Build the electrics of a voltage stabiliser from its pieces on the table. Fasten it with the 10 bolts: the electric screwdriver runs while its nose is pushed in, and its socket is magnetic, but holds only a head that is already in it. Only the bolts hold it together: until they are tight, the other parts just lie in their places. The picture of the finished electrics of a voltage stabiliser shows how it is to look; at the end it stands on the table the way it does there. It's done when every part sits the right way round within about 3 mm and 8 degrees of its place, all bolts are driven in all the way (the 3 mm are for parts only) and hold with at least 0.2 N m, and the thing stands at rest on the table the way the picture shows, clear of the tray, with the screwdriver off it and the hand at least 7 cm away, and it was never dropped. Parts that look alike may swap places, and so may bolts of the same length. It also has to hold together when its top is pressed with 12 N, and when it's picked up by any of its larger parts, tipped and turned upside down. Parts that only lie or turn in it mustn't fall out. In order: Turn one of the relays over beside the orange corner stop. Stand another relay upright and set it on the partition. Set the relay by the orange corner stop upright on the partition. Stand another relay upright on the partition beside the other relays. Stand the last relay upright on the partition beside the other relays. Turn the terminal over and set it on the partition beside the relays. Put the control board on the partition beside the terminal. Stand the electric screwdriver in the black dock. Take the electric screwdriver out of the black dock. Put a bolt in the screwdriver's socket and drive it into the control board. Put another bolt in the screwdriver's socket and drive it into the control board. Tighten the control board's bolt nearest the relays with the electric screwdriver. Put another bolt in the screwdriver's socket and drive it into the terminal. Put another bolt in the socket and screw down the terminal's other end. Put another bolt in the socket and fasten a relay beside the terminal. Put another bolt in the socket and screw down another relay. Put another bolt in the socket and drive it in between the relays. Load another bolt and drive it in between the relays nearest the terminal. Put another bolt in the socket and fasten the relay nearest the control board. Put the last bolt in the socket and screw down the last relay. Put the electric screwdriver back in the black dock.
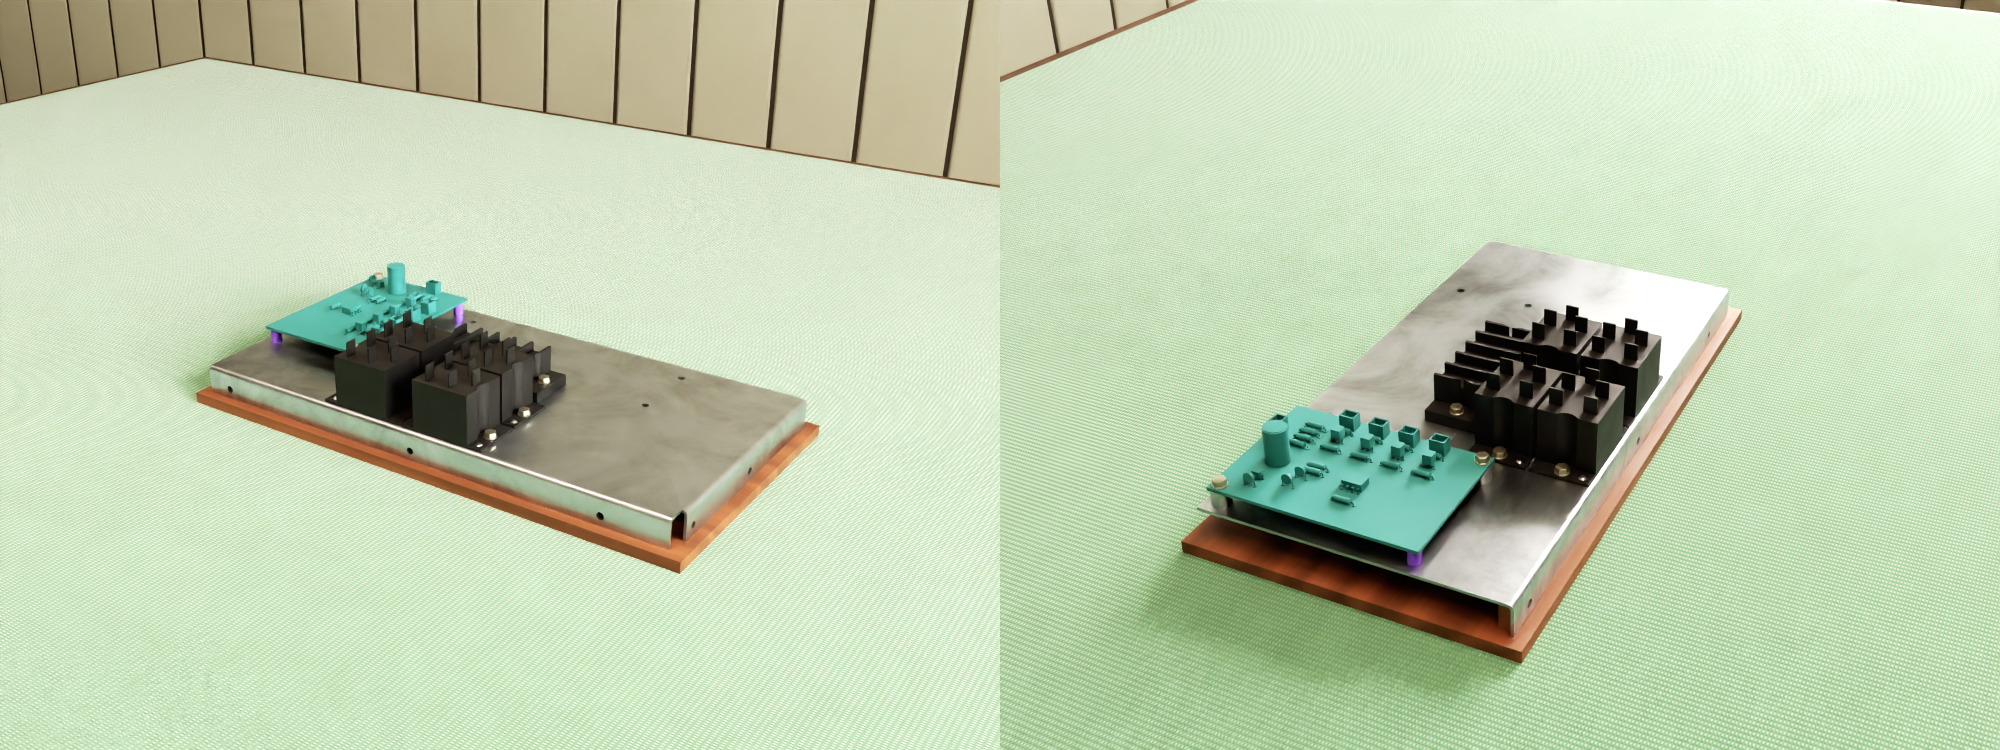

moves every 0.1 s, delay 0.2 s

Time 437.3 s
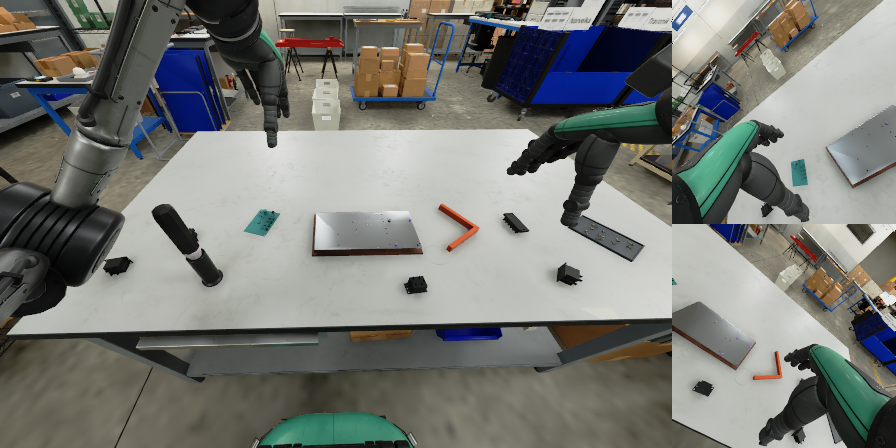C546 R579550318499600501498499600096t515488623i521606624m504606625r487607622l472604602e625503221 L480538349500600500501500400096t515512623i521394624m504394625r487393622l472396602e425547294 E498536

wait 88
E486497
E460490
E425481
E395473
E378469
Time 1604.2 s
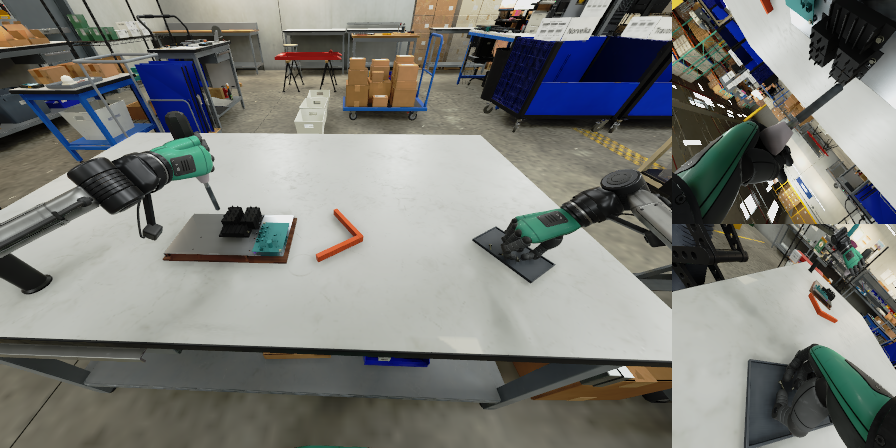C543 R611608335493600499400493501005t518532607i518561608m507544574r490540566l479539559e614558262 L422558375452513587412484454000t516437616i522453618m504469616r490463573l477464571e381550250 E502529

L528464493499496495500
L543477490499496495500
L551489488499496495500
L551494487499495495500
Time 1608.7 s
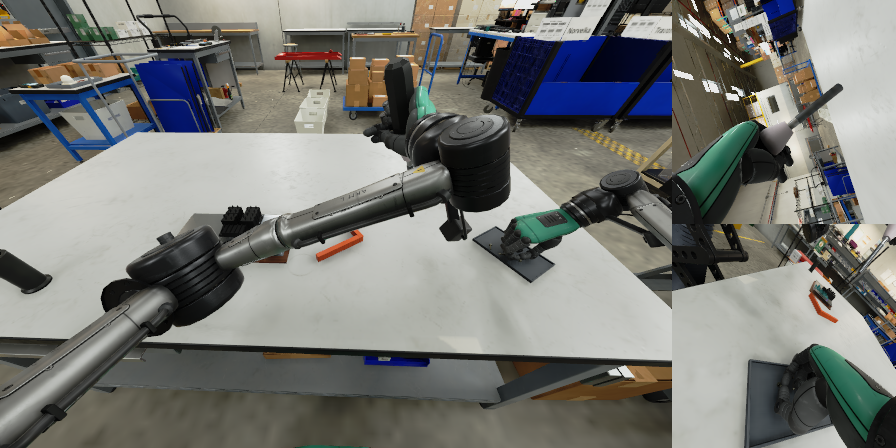C543 R611608335493600499400493501000t518538606i519552608m507544574r490540566l478539559e614559262 L521537348434529569432516428000t516438616i522453618m504468616r490463573l477464571e459558293 E502529

Rm500500497l500501498
Rm500500497r500501498
Re491515502
Rr500501499 Lm501500500
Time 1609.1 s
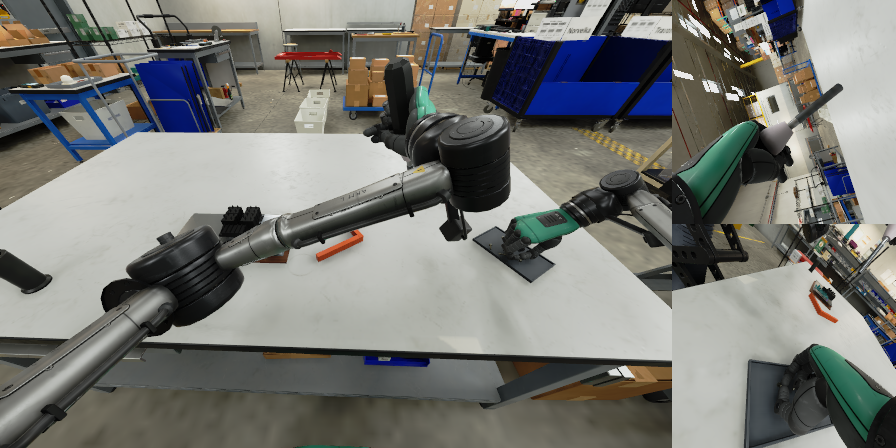C543 R611608335493600499400493501000t517538606i519551608m507544569r490540562l479539556e614559262 L521537348434529569432516428000t516438616i522453618m504468616r490463573l477464571e459558293 E502529

hold
R500500499i500498499 L500498499m500501499
R500498499i500499499 Lm499502498
R500496500m500500501
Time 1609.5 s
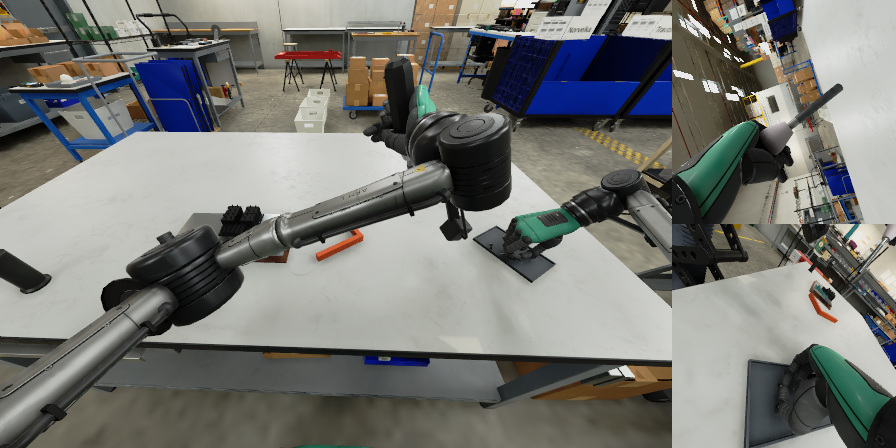C543 R611608335493600499400493501000t517538606i519551608m507544568r490541561l479540555e612562262 L521537348434530569432516428000t516437616i522453618m504468616r490463573l477464571e459558293 E502529

R500494500t500501500 Lm500501500
R500494500r500500501l500500501 Lm500500501
Rm500500501
Lm500501499
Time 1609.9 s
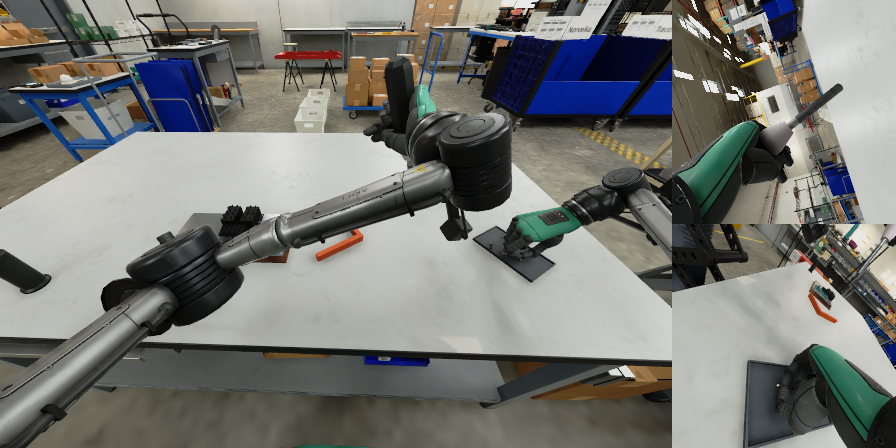C543 R611607335493600499400493501000t518538606i519551608m507544568r490541561l479540555e612562262 L521537348434529569432516428000t516438616i522453618m504469615r490463573l477464571e459558293 E502529

Ri500499500
hold
Rm499500501r500500501l500500501
R500499499
